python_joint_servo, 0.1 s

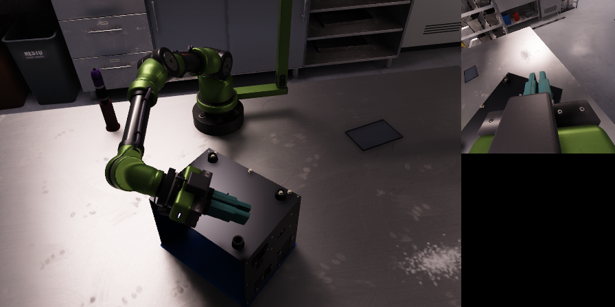R joints 34 58 36 47 10 95 -124, 600 -8 1017, 27 89 -37, 96 -29 0, 8. Camera 1039 -63 1587, -72 7 -69, 13 99 -4
arm.servo_j([0.597, 1.019, 0.626, 0.822, 0.182, 1.657, -2.156])
arm.gripper.move(0.008)

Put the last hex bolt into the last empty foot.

arm.servo_j([0.599, 1.058, 0.616, 0.792, 0.203, 1.617, -2.145])
arm.gripper.move(0.000)
